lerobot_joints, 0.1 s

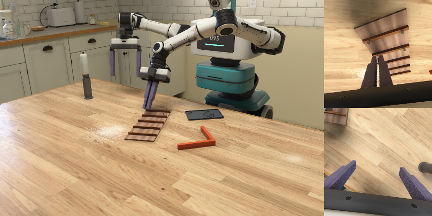R joints 136 73 -121 116 -76 83 13, 424 -328 889, 21 11 -97, 46 -89 0, 117. L joints 114 -13 -119 79 -94 70 -73, 544 -79 808, 55 13 -82, -25 97 -2, 6. Torso joints 205. Base. Camera 1455 799 1275, -71 -62 -35, -65 76 -3
{"right_j1.pos": 136.1, "right_j2.pos": 73.2, "right_j3.pos": -121.2, "right_j4.pos": 116.1, "right_j5.pos": -76.1, "right_j6.pos": 83.3, "right_j7.pos": 13.1, "right_grip.pos": 92, "left_j1.pos": 113.7, "left_j2.pos": -12.9, "left_j3.pos": -118.9, "left_j4.pos": 78.7, "left_j5.pos": -94.3, "left_j6.pos": 69.6, "left_j7.pos": -72.5, "left_grip.pos": 5, "t1.pos": 205.4, "forward.pos": 0.0, "left.pos": 0.0, "turn_left.pos": 0.0}

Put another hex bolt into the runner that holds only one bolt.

{"right_j1.pos": 136.1, "right_j2.pos": 73.2, "right_j3.pos": -121.2, "right_j4.pos": 116.1, "right_j5.pos": -76.1, "right_j6.pos": 83.3, "right_j7.pos": 13.1, "right_grip.pos": 92, "left_j1.pos": 112.9, "left_j2.pos": -13.2, "left_j3.pos": -119.4, "left_j4.pos": 78.4, "left_j5.pos": -95.0, "left_j6.pos": 69.0, "left_j7.pos": -73.5, "left_grip.pos": 4, "t1.pos": 205.4, "forward.pos": -0.3, "left.pos": 0.0, "turn_left.pos": 0.0}
